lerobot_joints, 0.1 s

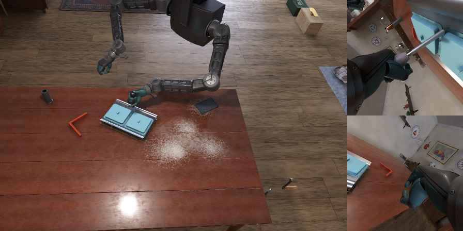R joints 74 61 -99 110 6 -49 90, 621 -259 145, 43 0 -91, 91 0 43, 3, tips 17 34 106, 18 60 108, 7 44 74, -10 40 66. L joints 59 30 -88 89 -33 -49 14, 700 88 175, 91 42 -5, -42 91 5, 0, tips 36 -62 103, 20 -35 72, 6 -34 71, -9 -30 65. Torso joints 418. Base. Camera 1343 843 1419, -50 -33 -80, -64 76 8
{"right_j1.pos": 74.0, "right_j2.pos": 60.8, "right_j3.pos": -98.6, "right_j4.pos": 109.7, "right_j5.pos": 5.8, "right_j6.pos": -48.6, "right_j7.pos": 90.1, "right_grip.pos": 3, "right_thumb_x.pos": 17.2, "right_thumb_y.pos": 34.2, "right_thumb_z.pos": 106.3, "right_index_x.pos": 18.4, "right_index_y.pos": 59.9, "right_index_z.pos": 107.8, "right_middle_x.pos": 6.6, "right_middle_y.pos": 43.6, "right_middle_z.pos": 74.0, "right_ring_x.pos": -10.0, "right_ring_y.pos": 39.9, "right_ring_z.pos": 66.1, "left_j1.pos": 59.1, "left_j2.pos": 30.2, "left_j3.pos": -87.5, "left_j4.pos": 88.9, "left_j5.pos": -33.1, "left_j6.pos": -49.1, "left_j7.pos": 13.6, "left_grip.pos": 0, "left_thumb_x.pos": 35.9, "left_thumb_y.pos": -61.9, "left_thumb_z.pos": 103.3, "left_index_x.pos": 19.5, "left_index_y.pos": -34.7, "left_index_z.pos": 71.6, "left_middle_x.pos": 5.5, "left_middle_y.pos": -33.6, "left_middle_z.pos": 70.6, "left_ring_x.pos": -9.0, "left_ring_y.pos": -30.4, "left_ring_z.pos": 65.1, "t1.pos": 417.6, "forward.pos": 0.0, "left.pos": 0.0, "turn_left.pos": 0.0}

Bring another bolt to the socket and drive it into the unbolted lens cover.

{"right_j1.pos": 74.0, "right_j2.pos": 60.7, "right_j3.pos": -98.6, "right_j4.pos": 109.7, "right_j5.pos": 5.8, "right_j6.pos": -48.6, "right_j7.pos": 90.1, "right_grip.pos": 2, "right_thumb_x.pos": 17.3, "right_thumb_y.pos": 34.4, "right_thumb_z.pos": 106.4, "right_index_x.pos": 17.5, "right_index_y.pos": 59.6, "right_index_z.pos": 107.7, "right_middle_x.pos": 6.3, "right_middle_y.pos": 42.8, "right_middle_z.pos": 73.4, "right_ring_x.pos": -10.0, "right_ring_y.pos": 40.3, "right_ring_z.pos": 65.5, "left_j1.pos": 59.0, "left_j2.pos": 30.2, "left_j3.pos": -87.5, "left_j4.pos": 88.8, "left_j5.pos": -32.8, "left_j6.pos": -49.0, "left_j7.pos": 13.6, "left_grip.pos": 0, "left_thumb_x.pos": 34.5, "left_thumb_y.pos": -64.0, "left_thumb_z.pos": 102.2, "left_index_x.pos": 21.4, "left_index_y.pos": -43.7, "left_index_z.pos": 57.6, "left_middle_x.pos": 5.0, "left_middle_y.pos": -44.5, "left_middle_z.pos": 60.4, "left_ring_x.pos": -9.0, "left_ring_y.pos": -40.4, "left_ring_z.pos": 53.1, "t1.pos": 417.7, "forward.pos": 0.0, "left.pos": 0.0, "turn_left.pos": 0.0}
